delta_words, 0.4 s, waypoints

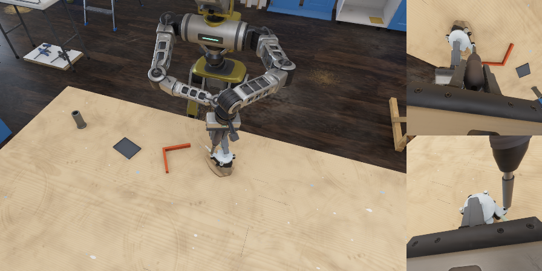R 89 885 664, 16 54 -83, -98 0 -19, 0. L 49 758 638, -13 98 16, -99 -12 -11, 32. Base. Camera 1002, 0 76 65, 100 1 0

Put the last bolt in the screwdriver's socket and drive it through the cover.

R down 6 away 1 L right 1 down 2 away 1 tipaway 0 close 10 B500500500
